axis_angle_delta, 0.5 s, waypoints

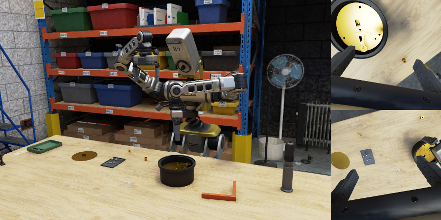R 390 -103 428, -1 0 -100, 0 100 0, 110. L 467 89 189, 0 0 -100, -88 -48 0, 110. Base. Camera 1634 596 602, -88 -42 -23, -43 90 -3

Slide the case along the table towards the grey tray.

right position: 0.0 0.0 0.0
left position: 2.4 -2.7 -8.7; rotation: 0.01 0.02 1.00 20.3; gripper: 3.2
